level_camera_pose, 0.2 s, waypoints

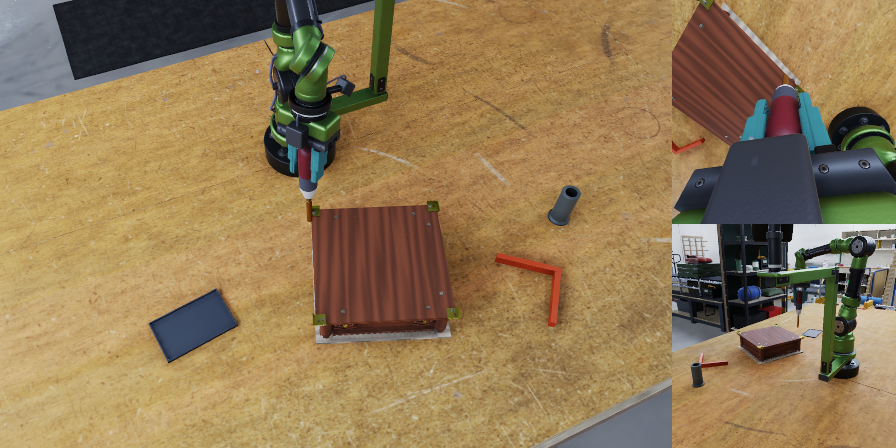R -44 822 707, -6 99 -15, -85 3 52, 33. Camera 1097, 1 81 58, 100 -1 0
R489706427494599485415503552033

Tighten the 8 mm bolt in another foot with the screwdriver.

R488707432493599491419500558023
